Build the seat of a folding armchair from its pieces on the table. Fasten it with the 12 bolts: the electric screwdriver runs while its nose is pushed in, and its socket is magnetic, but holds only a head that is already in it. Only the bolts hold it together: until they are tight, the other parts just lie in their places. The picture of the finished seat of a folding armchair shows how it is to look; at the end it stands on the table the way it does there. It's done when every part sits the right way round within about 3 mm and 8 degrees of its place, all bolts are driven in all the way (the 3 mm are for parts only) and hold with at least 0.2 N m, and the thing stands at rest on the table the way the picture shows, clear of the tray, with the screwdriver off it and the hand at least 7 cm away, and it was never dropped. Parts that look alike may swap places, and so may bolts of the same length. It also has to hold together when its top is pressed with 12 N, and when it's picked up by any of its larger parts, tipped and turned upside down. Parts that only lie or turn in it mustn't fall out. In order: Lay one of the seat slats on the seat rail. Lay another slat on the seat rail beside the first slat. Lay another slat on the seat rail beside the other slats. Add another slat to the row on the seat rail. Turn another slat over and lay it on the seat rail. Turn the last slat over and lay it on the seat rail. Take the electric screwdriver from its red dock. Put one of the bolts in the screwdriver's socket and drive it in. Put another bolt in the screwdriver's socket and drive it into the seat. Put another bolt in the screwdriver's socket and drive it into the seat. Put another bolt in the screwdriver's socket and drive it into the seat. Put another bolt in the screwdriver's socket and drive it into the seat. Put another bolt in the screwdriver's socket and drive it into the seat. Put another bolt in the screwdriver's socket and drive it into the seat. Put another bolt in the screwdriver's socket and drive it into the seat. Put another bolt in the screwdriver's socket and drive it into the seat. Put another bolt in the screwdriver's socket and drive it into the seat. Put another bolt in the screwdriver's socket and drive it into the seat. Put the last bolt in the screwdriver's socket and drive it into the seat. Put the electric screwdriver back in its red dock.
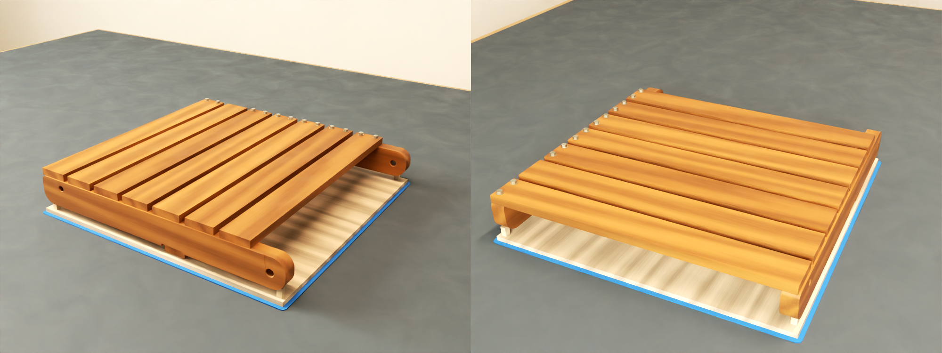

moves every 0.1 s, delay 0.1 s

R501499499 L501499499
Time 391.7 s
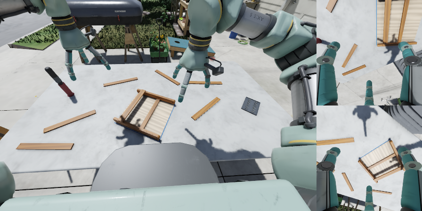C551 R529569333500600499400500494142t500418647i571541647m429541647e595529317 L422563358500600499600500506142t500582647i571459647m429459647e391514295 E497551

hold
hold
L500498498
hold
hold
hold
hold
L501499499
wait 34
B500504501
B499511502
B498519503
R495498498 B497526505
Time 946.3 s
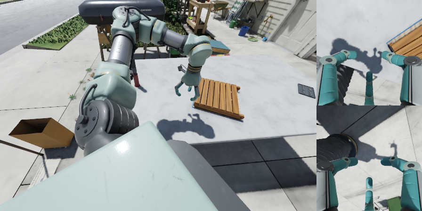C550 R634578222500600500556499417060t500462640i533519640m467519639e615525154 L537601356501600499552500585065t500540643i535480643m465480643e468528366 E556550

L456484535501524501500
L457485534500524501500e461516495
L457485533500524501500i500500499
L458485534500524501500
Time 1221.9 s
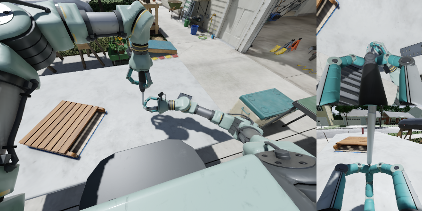C551 R478620349401513509514550585000t500493633i506505633m493504632e594607305 L481579348492600500532502595028t500523632i517490632m480489632e431517304 E485550

R499498499 L482500487509487488500
L480500496502487485500i481512485
L487499506495487489500m521512483
L497499513490487495500
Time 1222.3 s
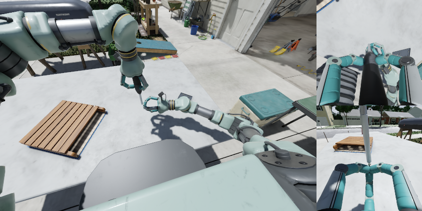C551 R479620350401514509514550585000t500494633i506505633m493504632e595607305 L475579345505599510514490598028t500523632i517490632m480489632e415521301 E485550

L506497511491488501500
L509497505495489505500t500484490
L507496499499493505500
L503495497
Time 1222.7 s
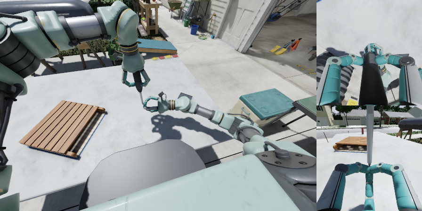C551 R479620349401513509514550585000t500494633i506505633m493504632e595607304 L477579349503600501499499600027t500523632i517490632m481489632e419522302 E485550

L499495497
Rt500504497i495495496m505497496 L499495498
Ri496496496m504497497 L499495499
Rt500504498
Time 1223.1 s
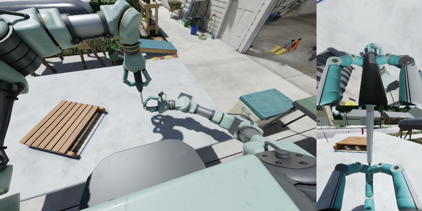C551 R479620349401514509514550586000t500493633i506505633m494504632e595607305 L477578348502600501498499600027t500523633i517490632m481489632e422520303 E485550

R500498499 L500497498i481511485m520512484
hold
Rm505497497
hold
hold
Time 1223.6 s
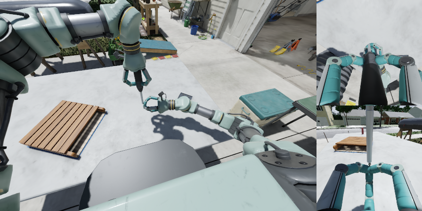C551 R479620349401514509514550585000t500493633i506505633m493504632e595607305 L477578348502600501498499600027t500523632i517490632m481489632e422520303 E485550

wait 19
L498497498500501500500
L496497498500505498500
R499499498 L491496499500511495500
L486496499500518491500
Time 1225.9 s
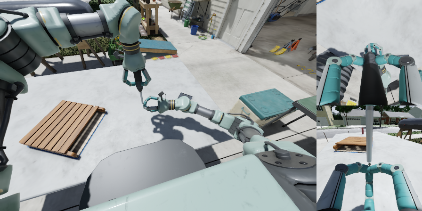C551 R479620349401514509514550585000t500494633i506505633m493504632e595607305 L477577348502600501500499600027t500523632i517490632m481489632e421520303 E485550

R498494498 L481494499501524489500
R498483498e503488509 L478494499503528487500
R499483499 L477494499504530486500
R501500499 L477494500505530485500
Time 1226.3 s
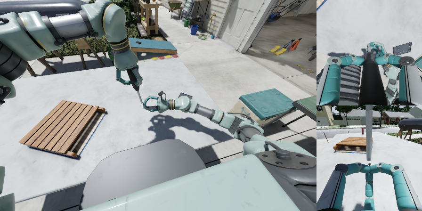C551 R478618349401514509514550585000t500494633i506505633m493504632e596605306 L471576348516599499528496596027t500523632i517490632m481489632e411523300 E485550

R501513499 L477496500506530485500
R501512499i495496496 L477495500508530485500
R500503499 L477495499509529485500
L478495499511528485500
